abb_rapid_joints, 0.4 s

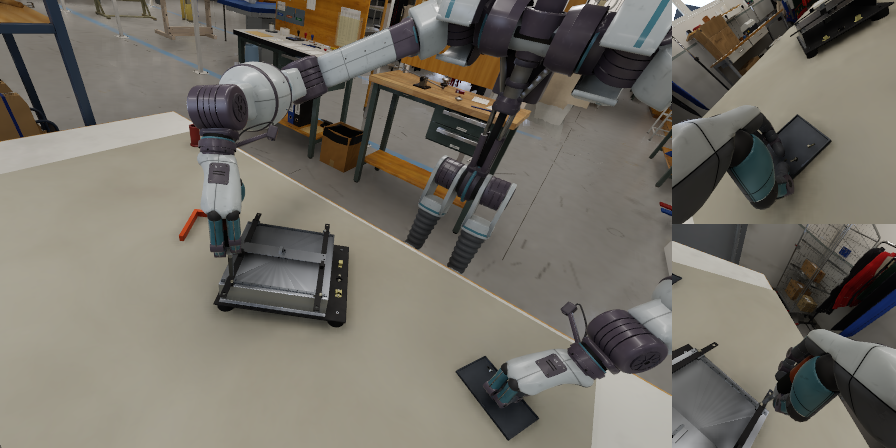R joints 57 41 -48 79 72 -63 -22, 786 -249 210, -1 -1 -100, 70 71 -1, 22, tips 21 35 153, 34 77 154, 9 78 154. L joints 66 67 -103 100 58 -15 11, 540 338 4, 1 0 -100, -77 63 -1, 2, tips 24 -42 133, 27 -75 135, 9 -54 92. Torso joints 570. Base. Camera 1074 167 652, -68 -42 -60, -61 78 15
T_ROB_R: MoveAbsJ [57.0,40.8,-47.7,79.1,72.1,-63.1,-22.2], vmax, fine, tool0;
T_ROB_R: g_MoveTo 21.7;
T_ROB_R: Set_thumb [21.2,35.2,153.2];
T_ROB_R: Set_index [34.4,76.6,153.9];
T_ROB_R: Set_middle [8.5,78.2,154.2];
T_ROB_L: MoveAbsJ [66.0,66.8,-103.4,100.4,58.1,-15.4,11.1], vmax, fine, tool0;
T_ROB_L: g_MoveTo 2.0;
T_ROB_L: Set_thumb [24.4,-42.0,133.1];
T_ROB_L: Set_index [26.6,-74.7,135.0];
T_ROB_L: Set_middle [9.0,-54.0,92.5];
Set_torso [570.2];
Set_base [0.0,0.0,0.0];

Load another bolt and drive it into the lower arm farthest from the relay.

T_ROB_R: MoveAbsJ [57.0,40.9,-47.7,79.1,72.1,-63.2,-22.1], vmax, fine, tool0;
T_ROB_R: g_MoveTo 6.8;
T_ROB_R: Set_thumb [22.3,60.3,145.1];
T_ROB_R: Set_index [32.4,66.7,150.9];
T_ROB_R: Set_middle [8.7,65.7,149.0];
T_ROB_L: MoveAbsJ [66.0,66.7,-103.6,100.1,58.4,-15.1,10.9], vmax, fine, tool0;
T_ROB_L: g_MoveTo 0.1;
T_ROB_L: Set_thumb [24.3,-45.0,132.0];
T_ROB_L: Set_index [26.6,-71.6,134.0];
T_ROB_L: Set_middle [9.0,-53.5,89.0];
Set_base [0.1,-0.1,0.0];
